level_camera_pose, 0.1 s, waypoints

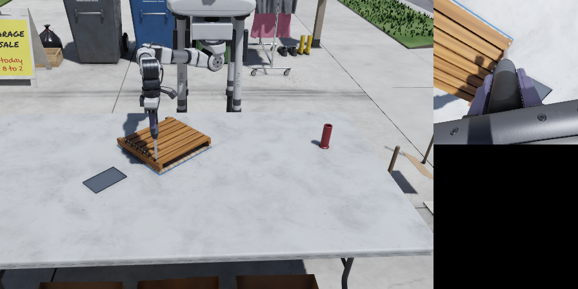R -226 732 1273, -1 100 1, 2 1 -100, 34. Base. Camera 1727, 1 54 84, 100 -2 0
R443683568499600501502501400034 B500500500

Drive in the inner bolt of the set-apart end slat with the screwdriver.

R444683568500600500502500400020
